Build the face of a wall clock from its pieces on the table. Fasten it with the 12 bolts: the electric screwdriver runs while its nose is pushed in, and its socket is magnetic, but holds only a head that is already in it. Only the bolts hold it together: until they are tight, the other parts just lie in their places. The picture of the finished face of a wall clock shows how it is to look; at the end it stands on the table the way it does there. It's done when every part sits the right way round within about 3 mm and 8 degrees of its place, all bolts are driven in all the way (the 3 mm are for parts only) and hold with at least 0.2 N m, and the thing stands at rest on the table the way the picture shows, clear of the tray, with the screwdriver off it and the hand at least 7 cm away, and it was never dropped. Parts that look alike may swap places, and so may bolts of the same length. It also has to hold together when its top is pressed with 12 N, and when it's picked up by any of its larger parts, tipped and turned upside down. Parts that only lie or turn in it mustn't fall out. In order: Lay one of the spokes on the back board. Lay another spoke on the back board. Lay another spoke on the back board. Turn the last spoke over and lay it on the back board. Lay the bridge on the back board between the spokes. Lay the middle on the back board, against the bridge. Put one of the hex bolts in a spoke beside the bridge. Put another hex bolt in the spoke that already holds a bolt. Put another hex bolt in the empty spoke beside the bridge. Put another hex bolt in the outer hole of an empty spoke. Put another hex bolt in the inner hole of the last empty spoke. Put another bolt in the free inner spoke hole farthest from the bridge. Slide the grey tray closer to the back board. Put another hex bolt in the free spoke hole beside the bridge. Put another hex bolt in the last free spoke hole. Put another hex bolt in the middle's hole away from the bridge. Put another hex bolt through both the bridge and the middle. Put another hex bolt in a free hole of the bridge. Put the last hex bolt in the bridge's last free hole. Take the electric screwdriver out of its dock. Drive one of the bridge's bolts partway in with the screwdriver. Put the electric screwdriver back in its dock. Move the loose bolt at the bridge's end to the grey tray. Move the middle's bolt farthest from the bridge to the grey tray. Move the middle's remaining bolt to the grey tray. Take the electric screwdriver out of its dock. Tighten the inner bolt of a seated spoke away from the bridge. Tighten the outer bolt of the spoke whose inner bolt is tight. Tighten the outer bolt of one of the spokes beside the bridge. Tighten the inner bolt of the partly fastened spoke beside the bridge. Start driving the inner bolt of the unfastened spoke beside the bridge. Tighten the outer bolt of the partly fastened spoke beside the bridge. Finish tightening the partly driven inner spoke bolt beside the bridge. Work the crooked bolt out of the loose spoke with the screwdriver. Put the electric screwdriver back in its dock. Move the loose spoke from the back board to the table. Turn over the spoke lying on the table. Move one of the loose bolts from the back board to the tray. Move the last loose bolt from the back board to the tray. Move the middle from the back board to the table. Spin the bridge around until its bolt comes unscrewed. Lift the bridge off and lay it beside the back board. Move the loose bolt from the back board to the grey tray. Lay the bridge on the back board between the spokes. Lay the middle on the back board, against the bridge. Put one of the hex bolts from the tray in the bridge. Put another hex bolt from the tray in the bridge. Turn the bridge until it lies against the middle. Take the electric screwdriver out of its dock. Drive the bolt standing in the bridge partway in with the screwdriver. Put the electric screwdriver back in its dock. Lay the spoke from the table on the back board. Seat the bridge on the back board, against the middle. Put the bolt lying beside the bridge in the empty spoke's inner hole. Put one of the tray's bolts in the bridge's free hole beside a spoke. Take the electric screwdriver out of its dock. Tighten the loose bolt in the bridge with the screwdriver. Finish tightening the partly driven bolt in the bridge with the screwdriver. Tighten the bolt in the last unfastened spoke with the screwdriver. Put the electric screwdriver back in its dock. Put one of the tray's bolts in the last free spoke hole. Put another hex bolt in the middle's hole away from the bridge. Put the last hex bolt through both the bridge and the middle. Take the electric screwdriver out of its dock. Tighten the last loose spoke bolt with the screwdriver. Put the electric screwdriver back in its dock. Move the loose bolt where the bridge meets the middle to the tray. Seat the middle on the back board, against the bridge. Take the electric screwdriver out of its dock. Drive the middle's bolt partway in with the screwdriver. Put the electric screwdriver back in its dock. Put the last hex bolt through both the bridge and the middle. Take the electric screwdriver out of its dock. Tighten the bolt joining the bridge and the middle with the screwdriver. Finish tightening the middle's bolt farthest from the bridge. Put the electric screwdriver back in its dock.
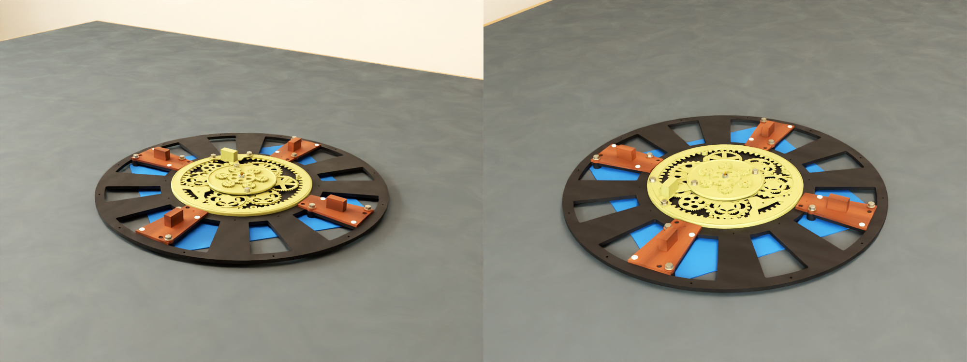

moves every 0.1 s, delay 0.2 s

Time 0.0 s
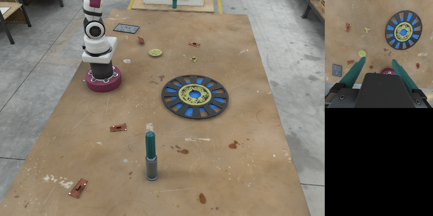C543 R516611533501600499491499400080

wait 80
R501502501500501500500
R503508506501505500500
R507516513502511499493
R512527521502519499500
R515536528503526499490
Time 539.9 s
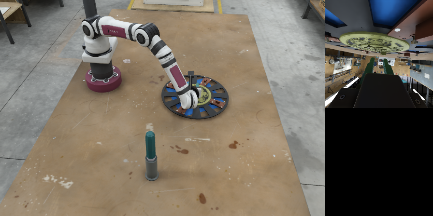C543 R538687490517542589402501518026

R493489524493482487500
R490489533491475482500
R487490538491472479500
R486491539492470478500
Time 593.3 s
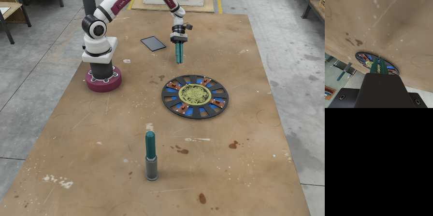C543 R526687531504571430587532537006

R525495449483506482500
R522498453485505483500
R516504467489503487500
R510510480493502492500
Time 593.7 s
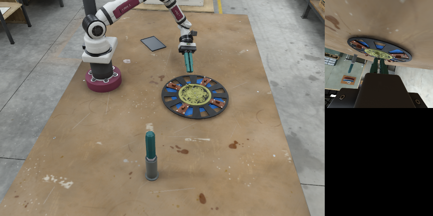C543 R538685510510551415597515520006

R505512491
R501510496
R500506499
R500502500
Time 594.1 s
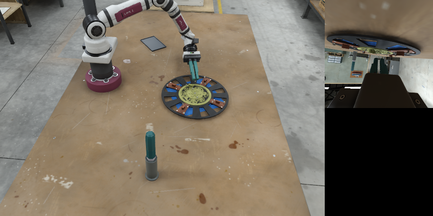C543 R543688500512540409599504515006

hold
hold
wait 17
R499502500500499501500
R499504501501497502500
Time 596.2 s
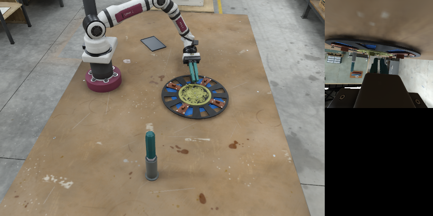C543 R543689500513540409599504516006

R499504501
hold
hold
hold
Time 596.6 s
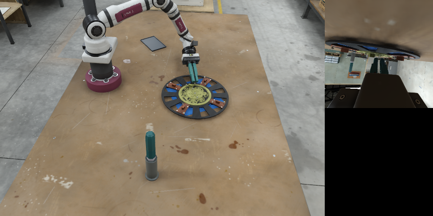C543 R543691500514541410598506518006

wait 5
R500500500500501499500
R500500500500503498500
R500500500500503498500
hold
hold
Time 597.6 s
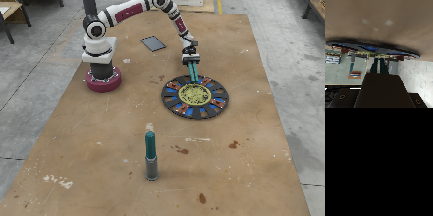C543 R542691500513541410599505516006

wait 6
R500501500
R500502500
R500503500
R500504500
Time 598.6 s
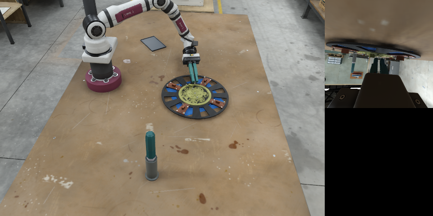C543 R543691500512541409599504515006

R500503500
R500503500
hold
R500501500
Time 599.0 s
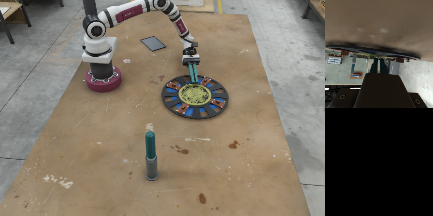C543 R542692500512541409599504515006

R500501500
R500501500
hold
hold
hold
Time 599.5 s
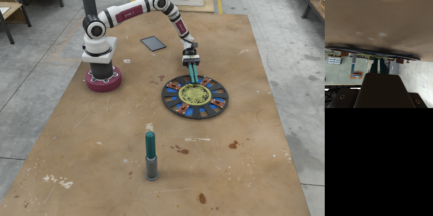C543 R543693500512540409599504515006

hold
hold
hold
hold
hold
R500501500
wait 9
R500501500500500500509
hold
R500500500
hold
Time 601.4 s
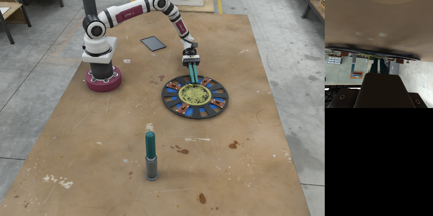C543 R543693500512540409599504515006

R500500500501500500514
R500500500500500500504
R500500500500500500497
hold
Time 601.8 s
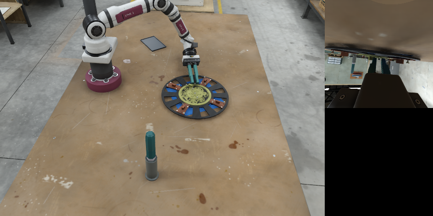C543 R543693500512541410599504515020

hold
R500500500500500500497
hold
hold
R500500500500500500509
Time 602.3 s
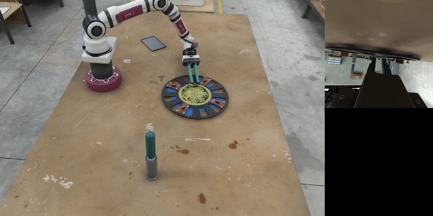C543 R543693500512541410599504515017

R500500500500500500497
hold
hold
hold
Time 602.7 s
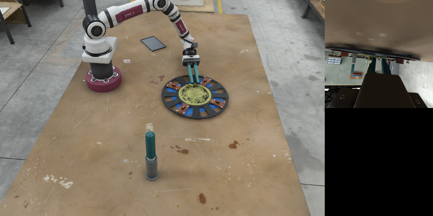C543 R543693500512541410599504515016

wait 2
R500498500
R500496500500500500503
R500494500
R500491500
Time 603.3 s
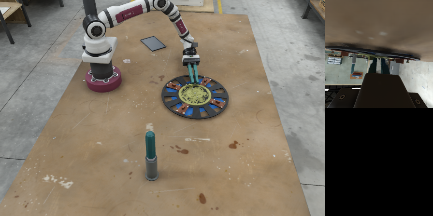C543 R543692500512541410599504515011

R500490500500500500497
R500491500
R500494500
R500497500500500500515
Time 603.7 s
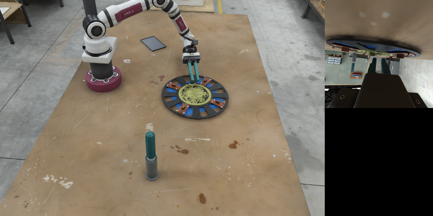C543 R543689500512541410599504515014

hold
hold
hold
hold
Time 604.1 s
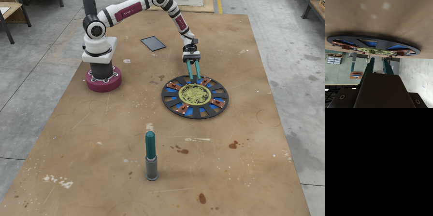C543 R543688500513541410599504515026

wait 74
R500498498500501499500
R499495494501502496500
R498490487503505491500
R496485474507509482500
R495482462510514474506
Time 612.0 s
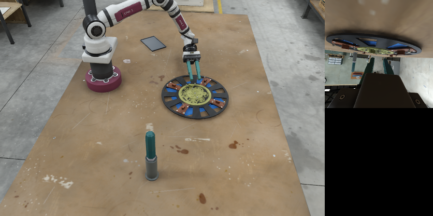C543 R543687500512541410599502514026

R492481456511517470500
R490482454512519470500
R489482454512520470500
R489482454511522470506
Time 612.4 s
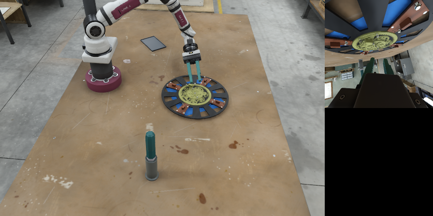C543 R541681487512548413596473498026

R488482454511523471500
R487482453511524472500
R486483453511524472500
R484484453511525473505
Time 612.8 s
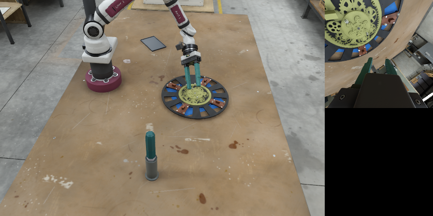C543 R537673468510559420571439465038

R482483454510527474500
R481481454510528475500
R480481453510529476500
R479482453510529477506
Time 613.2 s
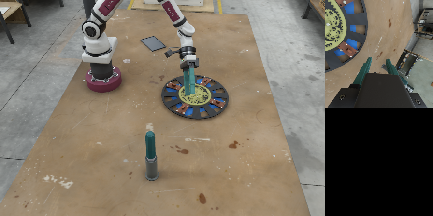C543 R530665445508569429520429433043

R479482454509530477500
R479482455509530478500
R478483455509531480500
R476483455509532481506
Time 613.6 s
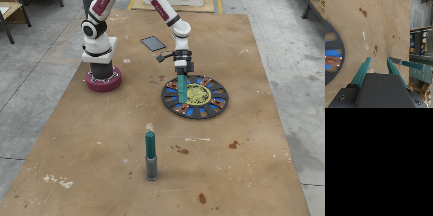C543 R521657426505578438467442425049

R474482456508533482500
R473481457508534483500
R472481458508534484500
R472482459507533486507
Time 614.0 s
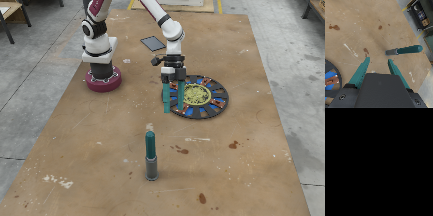C543 R512651409502585447427465441055

R471484460507533487500
R473487465506530489500
R480490475504522493500
R487493484502513496500
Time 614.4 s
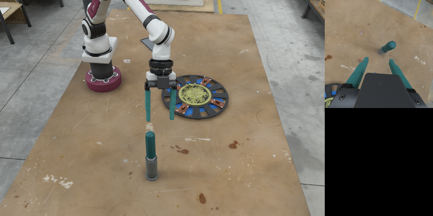C543 R499643390498592460401492487062

R494497492500506499500
hold
hold
hold
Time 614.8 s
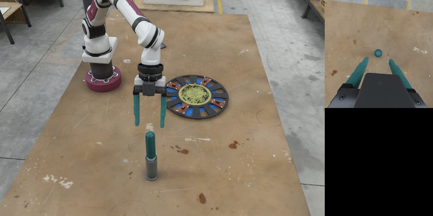C543 R493640382496594465400499509062

hold
hold
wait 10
R500502500
R500509497
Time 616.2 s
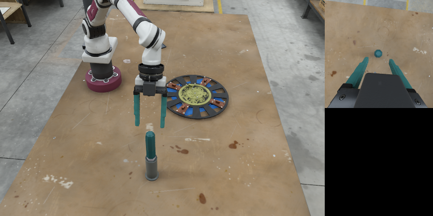C543 R493640382496593464400499509062

R500518494500499499489
R500529490
R500536489500499500484
R500537488500499500500
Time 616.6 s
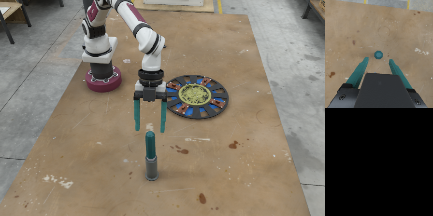C543 R493645381496593464400499508058

R500533489
R500526491
R500519493
R500511496
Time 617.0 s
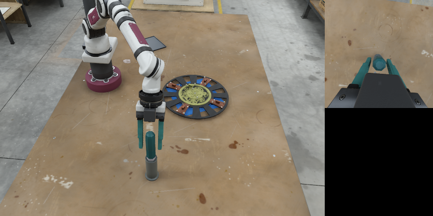C543 R493660376497594465400499507046

R500506498500499500460
R500502499500499500460
R500501499500500500460
R500500500500500500461
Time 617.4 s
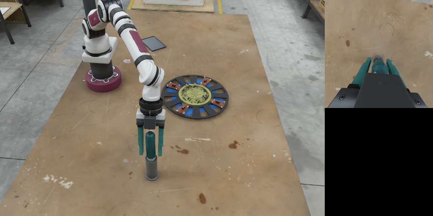C543 R493664374497594465400499507046

hold
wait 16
R500499500
R500496500
R500490500
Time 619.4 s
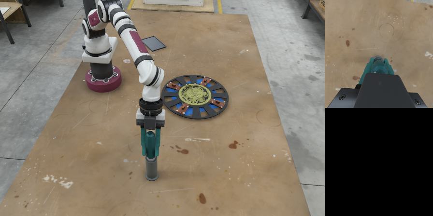C543 R493664374497593465400499507028

R500480500
R500470499
R500462499
R500457500
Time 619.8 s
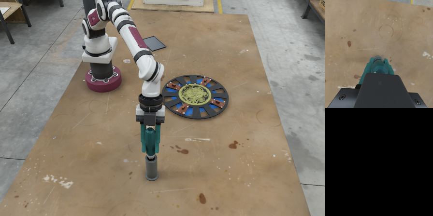C543 R493660374497594465400499507028

R500456501
R500460502
R500470501
R500481500
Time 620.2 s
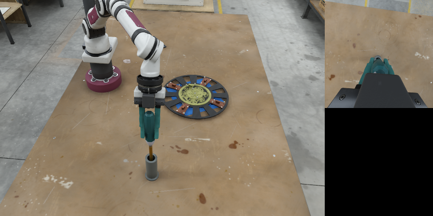C543 R493644374497594465400499507028

hold
R500497500
hold
hold
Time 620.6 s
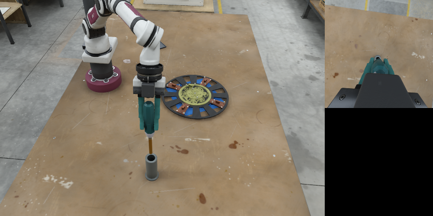C543 R493635375497594465400499507028

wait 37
R502500504500497500500
R505501510500494500500
R510502520500487500500
R515504530501480500500
R520505538501475500500
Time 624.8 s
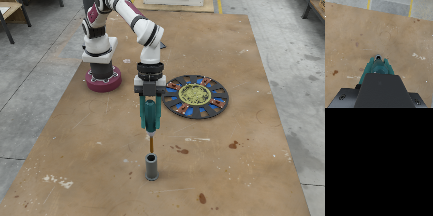C543 R494635376498593464400499503028

R522505543501472500500
R523504547501469500500
R522504549501468500500
R521505550501468500500
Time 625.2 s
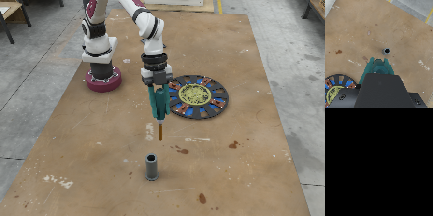C543 R503638393512593466407499464028

R521506550502467500500
R521507550502467501500
R521506549501467500500
R520507550501466500500
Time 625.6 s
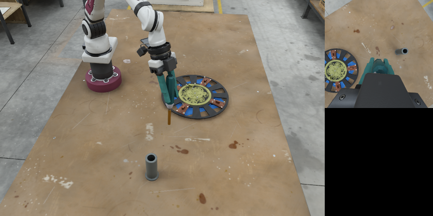C543 R511640414526594476433499425028

R519506549501465500500
R517507550501465500500
R516507551501465500500
R515508553501464500500
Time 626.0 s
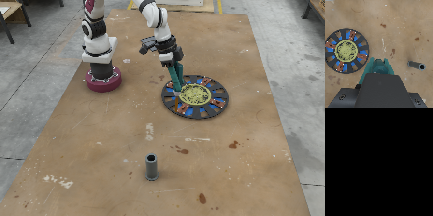C543 R520643434534594490476499403028

R515509553501463500500
R513510553501463500500
R512511552501463500500
R510511552501463500500
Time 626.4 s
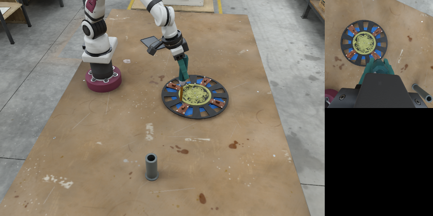C543 R526647456533594508527499404028

R509511552501462500500
R508510552501462500500
R508510552501462500500
R508509550502463500500
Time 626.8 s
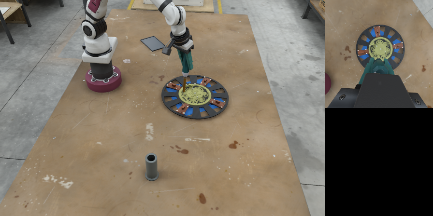C543 R529652475526594522568499427028

R506509546502465500500
R504507536501472500500
R503504525501481500500
R502502513501490500500
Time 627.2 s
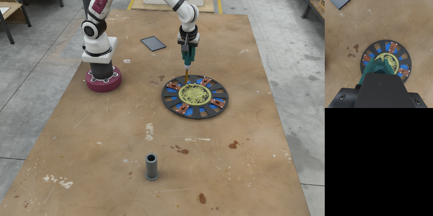C543 R532657498508594533597500476028

hold
hold
hold
hold
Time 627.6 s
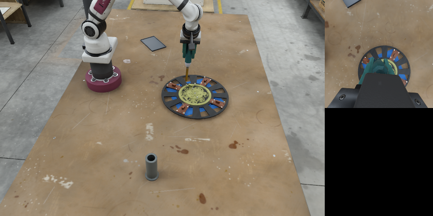C543 R533658503504594535599500489028

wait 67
R500500498
R500501496
R500502494
R500502493
R500503494
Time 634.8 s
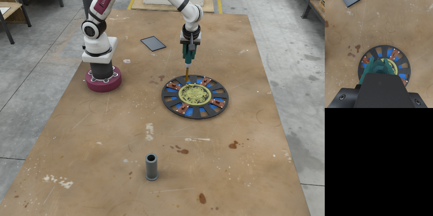C543 R533658502504594535599500489028

R500503497
R500502498
hold
hold
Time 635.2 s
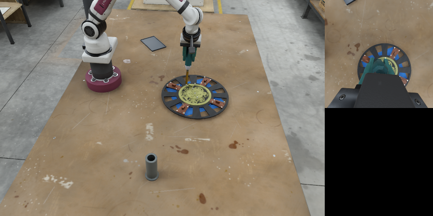C543 R533660500504594535599500489028

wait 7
R500501500
R500502500
R500502500
R500501500
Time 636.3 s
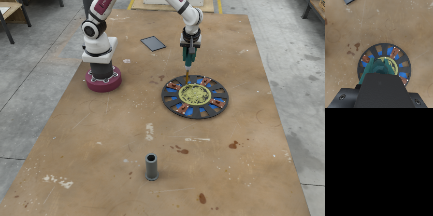C543 R533660500504594535599500489028

R500501500
R500502500
R500502500
R500501500
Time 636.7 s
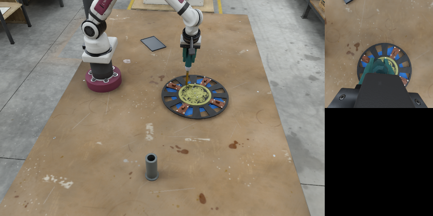C543 R533661500504594535599500489028

hold
R500502500
R500503500
R500503500
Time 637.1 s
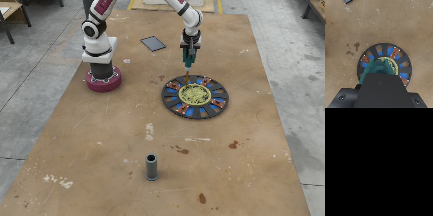C543 R533661500504594535599500489028

R500503500
hold
R500503500
hold
